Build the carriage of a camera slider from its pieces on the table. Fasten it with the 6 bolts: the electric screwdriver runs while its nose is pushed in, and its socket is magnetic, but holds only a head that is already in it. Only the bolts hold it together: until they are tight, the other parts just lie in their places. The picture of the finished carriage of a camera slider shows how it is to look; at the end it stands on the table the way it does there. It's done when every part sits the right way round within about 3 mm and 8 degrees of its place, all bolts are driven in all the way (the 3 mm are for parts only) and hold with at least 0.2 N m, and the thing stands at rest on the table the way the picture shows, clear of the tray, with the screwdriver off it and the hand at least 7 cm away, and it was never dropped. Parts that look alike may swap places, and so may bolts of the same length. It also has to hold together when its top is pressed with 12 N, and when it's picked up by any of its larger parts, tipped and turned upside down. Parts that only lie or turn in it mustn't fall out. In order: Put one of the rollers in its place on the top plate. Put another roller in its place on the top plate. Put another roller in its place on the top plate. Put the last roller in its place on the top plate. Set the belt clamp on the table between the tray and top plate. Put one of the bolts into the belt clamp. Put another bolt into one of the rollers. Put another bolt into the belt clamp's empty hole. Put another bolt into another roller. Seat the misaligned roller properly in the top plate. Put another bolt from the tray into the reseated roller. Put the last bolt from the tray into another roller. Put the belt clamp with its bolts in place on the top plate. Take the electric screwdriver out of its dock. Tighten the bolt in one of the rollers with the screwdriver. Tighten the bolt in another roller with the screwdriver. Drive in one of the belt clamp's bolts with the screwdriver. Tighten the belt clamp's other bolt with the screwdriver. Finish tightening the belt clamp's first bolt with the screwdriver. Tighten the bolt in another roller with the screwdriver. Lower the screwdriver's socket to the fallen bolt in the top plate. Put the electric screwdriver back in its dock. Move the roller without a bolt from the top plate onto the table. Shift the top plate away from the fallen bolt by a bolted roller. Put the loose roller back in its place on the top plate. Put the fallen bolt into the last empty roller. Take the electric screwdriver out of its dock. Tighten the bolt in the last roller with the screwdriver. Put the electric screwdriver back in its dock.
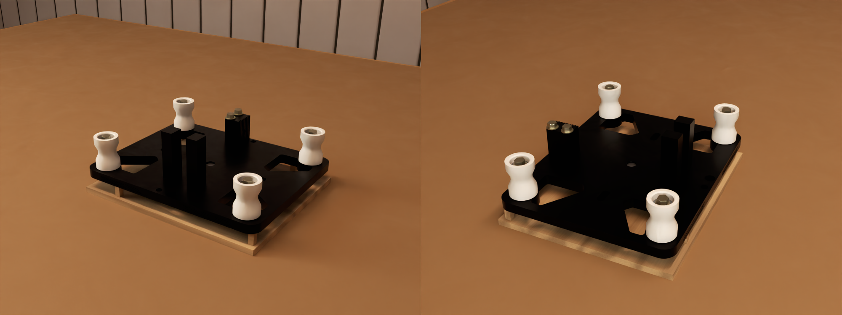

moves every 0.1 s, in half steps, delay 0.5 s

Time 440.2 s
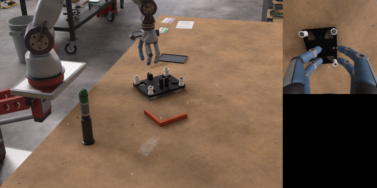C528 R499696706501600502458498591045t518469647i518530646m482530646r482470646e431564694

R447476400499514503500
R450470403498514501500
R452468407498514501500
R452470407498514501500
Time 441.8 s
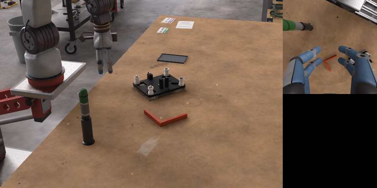C528 R456670628501600502496498600046t518469647i518531646m482531646r482469646e397555678

R470520443499504503500
R483536470
R497534491
R499516498
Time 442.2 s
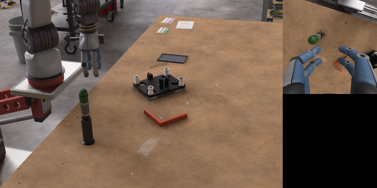C528 R446665608501600500506500600046t518469647i518531646m482531646r482469646e397555672

hold
hold
hold
hold
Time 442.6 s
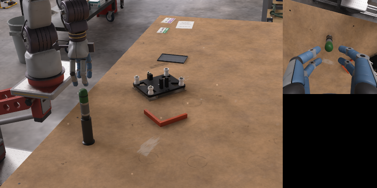C528 R441670598500600501508499600046t518469647i518531646m482531646r482469646e399557665

hold
hold
hold
hold
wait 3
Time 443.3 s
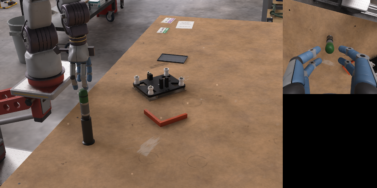C528 R441671598500600500508500600046t518469647i518531646m482531646r482469646e399557665

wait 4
R500510500
R498528501
R498552501
R499570498
R501582497
R500586500
R499580503
R499568503
R501552502
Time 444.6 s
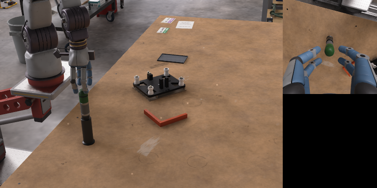C528 R441678598500600500508500600046t518469647i518531646m482531646r482469646e402559661

R500536500
R500520500
R500510500
Rt500502500i500498500m500499500r500501500
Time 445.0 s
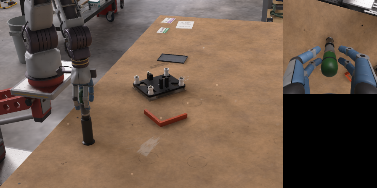C528 R441695598500600500508500600046t518469647i518531646m482531646r482469646e408563651

Rt500505500i500495500m500495500r500504500
hold
Rt500505500i500495500m500495500r500504500
Rt500505500i500495500m500495500r500504500
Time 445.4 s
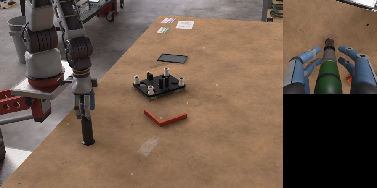C528 R441701598500600500508500600046t518469647i518531646m482531646r482469646e410565648

Rt500505500i500495500m500496500r500504500
Rt500505500i500495500m500496500r500504500
Rt500505500i500495500m500496500r500504500
Rt500505500i500495500m500496500r500504500
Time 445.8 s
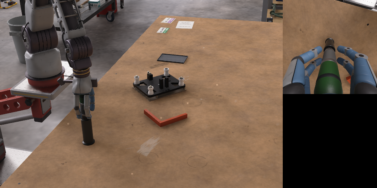C528 R441701598500600500508500600036t518474646i518526646m482526646r482472646e410565648

Rt500505500i500495500m500496500r500504500
Rt500505500i500495500m500496500r500504500
Rt500499500i500495500m500496500r500504500
Rt500499500i500495500m500496500r500504500
